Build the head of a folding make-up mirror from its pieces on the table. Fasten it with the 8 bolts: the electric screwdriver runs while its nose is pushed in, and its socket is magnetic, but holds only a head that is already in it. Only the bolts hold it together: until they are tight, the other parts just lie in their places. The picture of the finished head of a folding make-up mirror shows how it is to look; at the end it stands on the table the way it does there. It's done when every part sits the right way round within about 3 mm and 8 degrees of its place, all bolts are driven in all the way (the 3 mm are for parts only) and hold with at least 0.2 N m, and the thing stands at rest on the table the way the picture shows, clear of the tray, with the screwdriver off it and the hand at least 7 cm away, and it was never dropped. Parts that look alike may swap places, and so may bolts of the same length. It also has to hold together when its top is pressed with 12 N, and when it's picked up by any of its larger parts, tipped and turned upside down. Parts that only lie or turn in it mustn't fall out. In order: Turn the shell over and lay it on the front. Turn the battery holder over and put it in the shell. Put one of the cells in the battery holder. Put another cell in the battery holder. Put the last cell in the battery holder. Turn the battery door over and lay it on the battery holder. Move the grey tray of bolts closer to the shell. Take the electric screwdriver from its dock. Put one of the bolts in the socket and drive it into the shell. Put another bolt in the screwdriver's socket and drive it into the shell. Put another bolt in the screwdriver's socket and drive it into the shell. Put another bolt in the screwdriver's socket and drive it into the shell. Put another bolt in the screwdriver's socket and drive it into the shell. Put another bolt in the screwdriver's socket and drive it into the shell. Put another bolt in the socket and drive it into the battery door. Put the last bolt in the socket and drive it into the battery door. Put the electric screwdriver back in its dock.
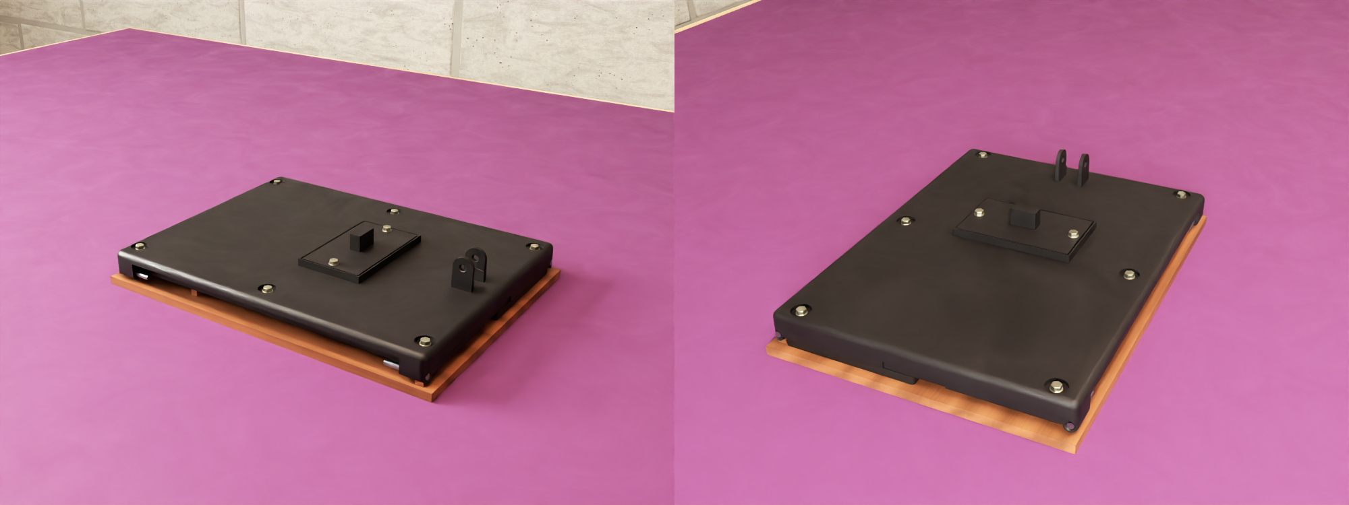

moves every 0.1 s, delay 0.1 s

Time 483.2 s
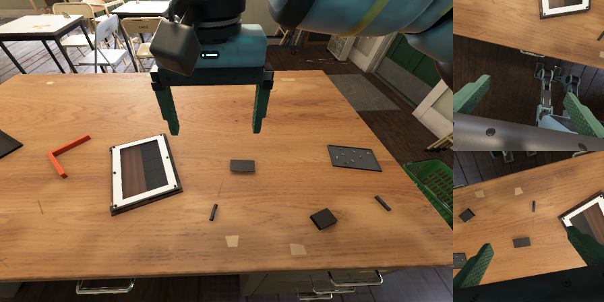C547 R501547303501600500400501497110e574515295 L426537267500600500600500504110e372497214 E498547

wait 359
R502501500
R508502501e509498499
R515504502e517494496
R524506503e527489492
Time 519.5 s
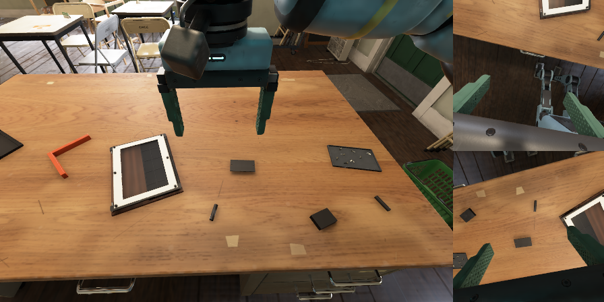C547 R504548303501600500400501497110e578514294 L426537267500600500600500504110e372497214 E498547

R534508503e535491490
R542508503
R548511504
R549512505e545512488
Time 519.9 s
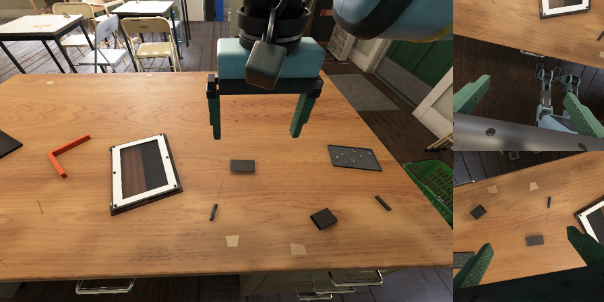C547 R522552305500600500400500497110e596514290 L426536267500600500600500504110e372497214 E498547

R548511505
R548512504
R548513504
R548511504e537512478
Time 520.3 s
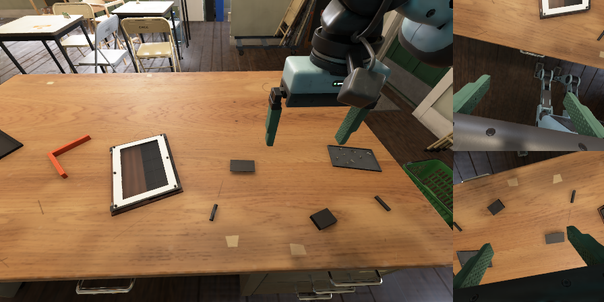C547 R543558307500600500400500496110e614521283 L426537267500600500600500504110e372497214 E498547

R549510505
R549511505
R546512504
R540510503
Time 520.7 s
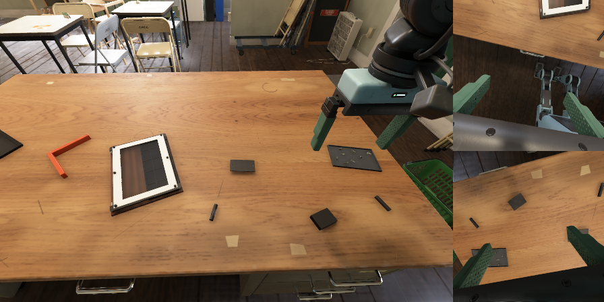C547 R562562309500600499400500497110e626525274 L426537267500600500600500504110e372497214 E498547

R531507501e517505481
R521504501
R513502501
hold
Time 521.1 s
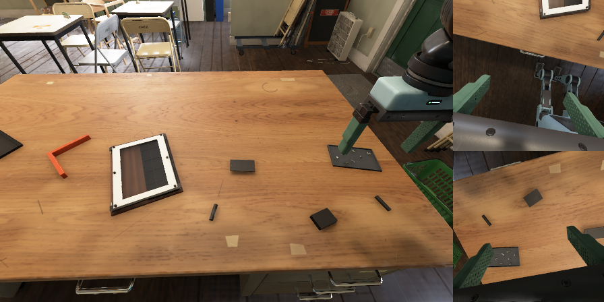C547 R575565309500600499400500496110e635528265 L426536267500600500600500504110e372497214 E498547

hold
hold
R500500500
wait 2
L498500500500499500500
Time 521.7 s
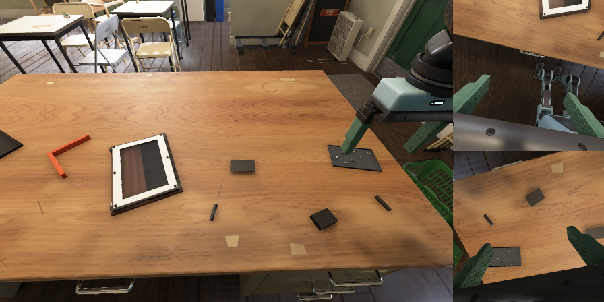C547 R575565309500600499400500497110e635528265 L426536267500600500600500504110e372497214 E498547

L496500501501498499500
L494501501501498498500e496505495
L492501502501497498500
L490501502501496497500e495509493
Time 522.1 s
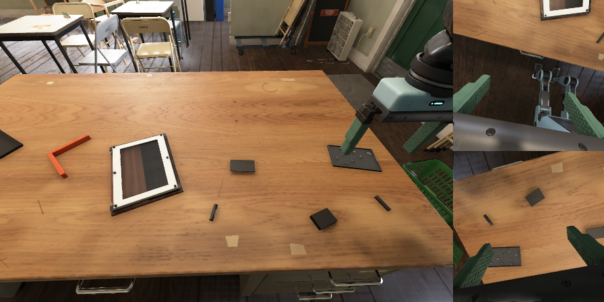C547 R575565310500600499400500497110e635529265 L423537268502600502600498507110e370499212 E498547

L488503502501495497500
L487503502502494496500e493514491
L486504503502494495500e493516490
L485506504502494495500e492518492
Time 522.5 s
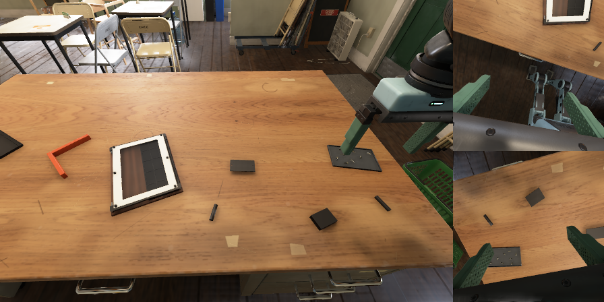C547 R575565310500600499400500497110e635529265 L418538269509600504598491515110e367506208 E498547

L485508504501494495500e491521494
L485509505501494495500e492523495
L486511506501495494500e492525497
L488512506501496493500e492526499
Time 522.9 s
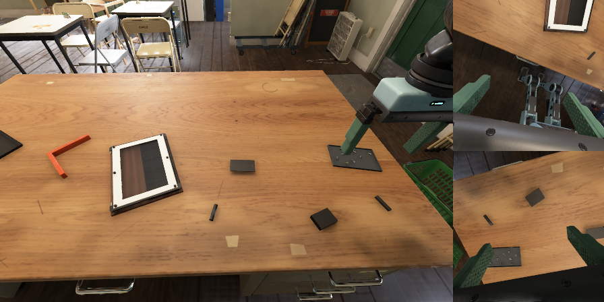C547 R575565309500600499400500497110e635528265 L412541270516599507596483523110e364513206 E498547

L490514508500496494500
L492516509500497494500e494528507
L495517511500498494500e495528509
L499517513499499495500e496526513
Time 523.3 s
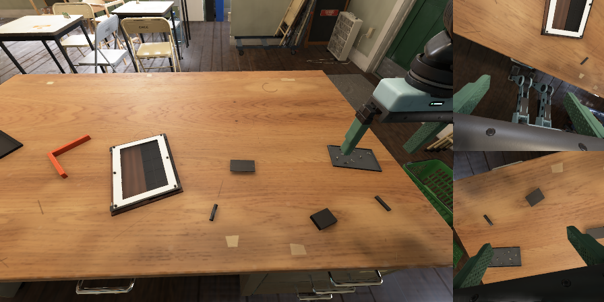C547 R575565309500600499400500497110e635528265 L407549275527596509592472528110e360529208 E498547

L502517514499500495500e497525517
L505517515499501496500e498524520
L508515516499502497500e500520523
Re500499500 L511516517498504498500e502517526
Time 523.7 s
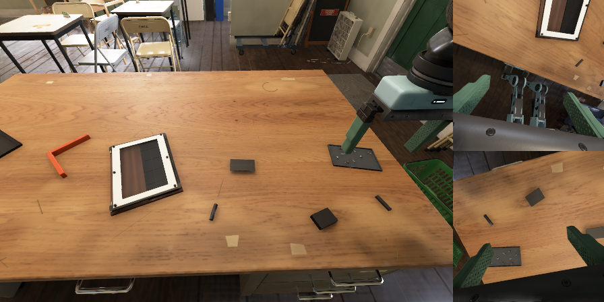C547 R575565310500600499400500497110e635529265 L409556281532594507590467528110e360537215 E498547

L513515518498505500500e503514528
L515513519499505502500e504510529
Re500498499 L517510518499505503500e506507531
L517508517500505503500e507502529
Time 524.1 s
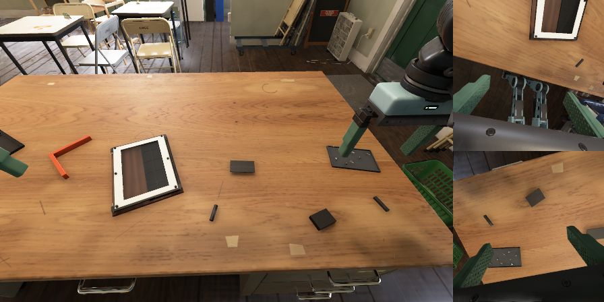C547 R575567310500600499400500497110e635531266 L415563289532595502592468522110e361545227 E498547

L517508516500505504500e507499527
Re500499500 L516506515500505506500e508496528
L515503514500505507500e509493526
L514503513500505507500e510491524
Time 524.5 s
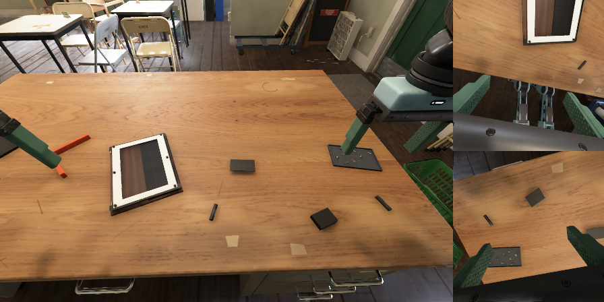C547 R575565310500600499400500497110e635528265 L423565296523597499596477514110e365542242 E498547

L512503512501504507500e510490521
L510502511501504507500e509489518
Re500504501 L508501510501503507500e509488517
L507499509501503507500e508488515
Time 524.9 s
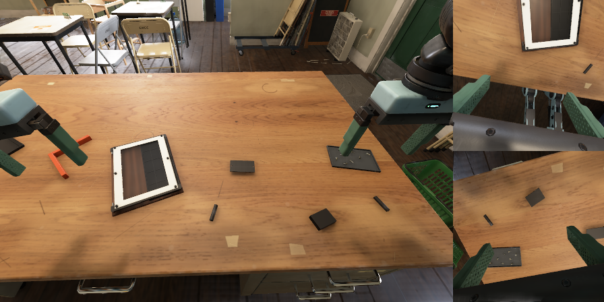C547 R575566310500600499400500497110e635529265 L428567302512599498599488508110e370538251 E498547

L506499507501502507500
L504498506501502506500e507489510
L503499505501502505500
L502500504501501504500e504492505
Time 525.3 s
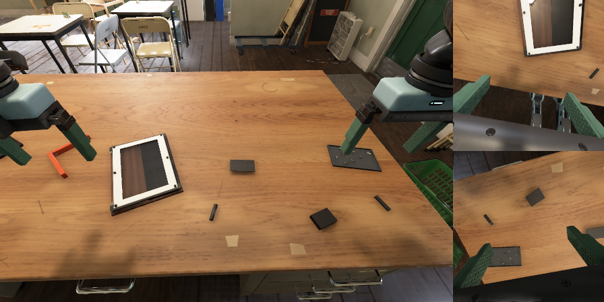C547 R575566310500600500400500497110e635529265 L430566305503600500600497504110e373534256 E498547

L502501503
L501499503501500501500
hold
hold
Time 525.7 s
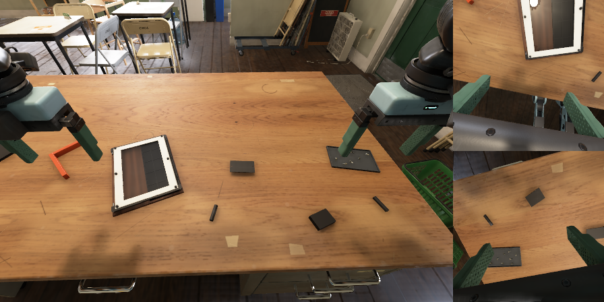C547 R575567310500600499400500497110e635529265 L430567306500600500600500504110e374534258 E498547

hold
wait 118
B500504500
B500511500
B500519500
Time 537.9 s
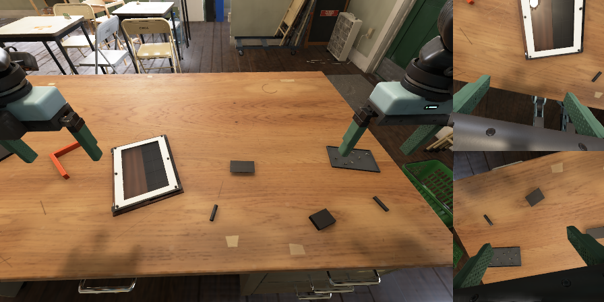C547 R575567310500600499400500497110e633529265 L430567306500600500600500504110e372534258 E498547

L498500500500500500500 B500525500
B500528500
B500528500
B500525500
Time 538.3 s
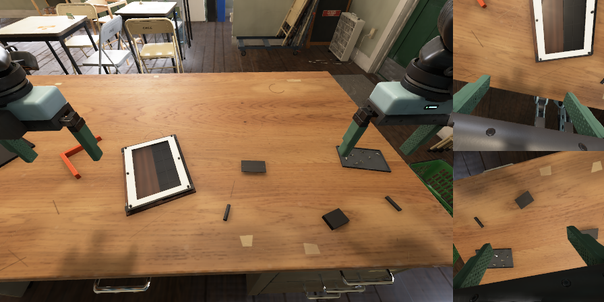C547 R575567310500600499400500497110e634529265 L430567306500600500600500504110e372534258 E498547

B500519500
B500510500
L502500500 B501504500
B506507500
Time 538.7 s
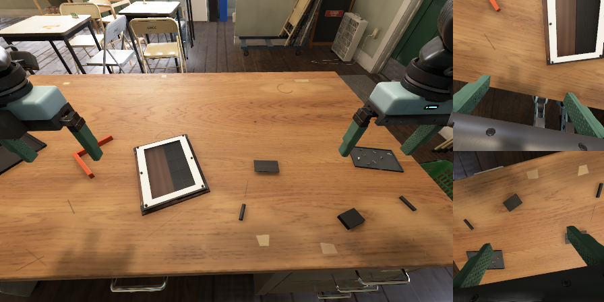C547 R575567310501600499400501497110e636529266 L430567306501600500600499504110e374534258 E498547

B512515500
B517522500
B520527500
B521529500
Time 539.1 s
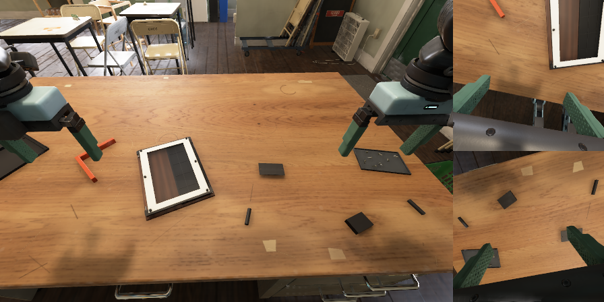C547 R575567310500600499400500497110e634529267 L430567306500600500600500504110e372534259 E498547

B520527500
B516521500
B510513500
B504505500
